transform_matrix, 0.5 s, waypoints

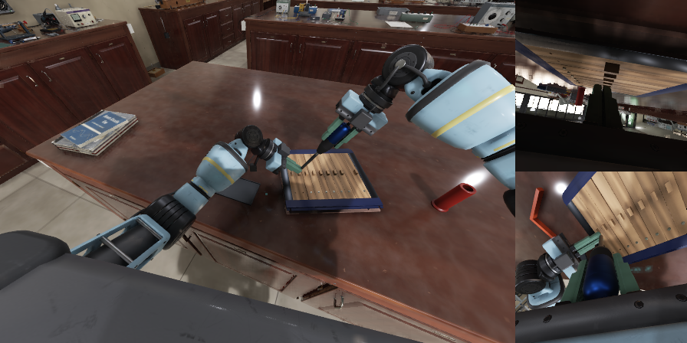R 625 -116 204, -4 42 -91, -18 -90 -40, 35. L 618 -42 67, 8 -81 -58, 100 10 0, 1. Base. Head 12 50. Camera 199 16 522, 63 13 -76, 20 -98 0
right matrix: 0.983 -0.178 -0.041 0.625 -0.145 -0.897 0.418 -0.116 -0.111 -0.405 -0.908 0.204; gripper: 0.035
left matrix: -0.054 0.995 0.080 0.618 0.577 0.096 -0.811 -0.042 -0.815 0.003 -0.580 0.067; gripper: 0.001
base: 0.000 0.000 0.000
head: 0.202 0.866

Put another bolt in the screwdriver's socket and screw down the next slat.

right matrix: 0.983 -0.178 -0.039 0.624 -0.145 -0.897 0.418 -0.114 -0.109 -0.405 -0.908 0.199; gripper: 0.025
left matrix: -0.051 0.996 0.080 0.618 0.571 0.094 -0.815 -0.043 -0.819 0.004 -0.573 0.069; gripper: 0.003
